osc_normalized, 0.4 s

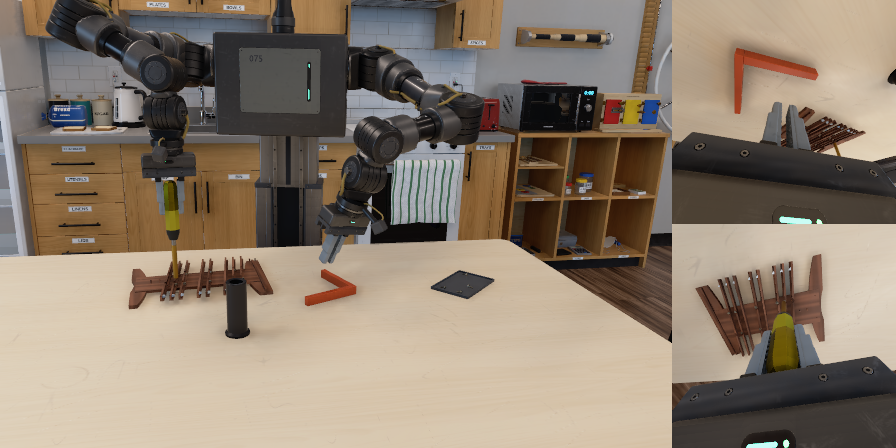R 478 -200 194, 1 1 -100, 34 -94 0, 29. L 495 147 97, -14 -36 -92, 65 -73 18, 8. Base. Camera 1677 187 503, -96 -2 -27, -3 100 2

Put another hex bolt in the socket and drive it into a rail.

[0.000, 0.000, 0.000, 0.000, 0.000, 0.000, 1.00, -0.011, 0.326, 0.005, 0.222, 0.172, 0.739, 0.84, 0.000, 0.000, 0.000]
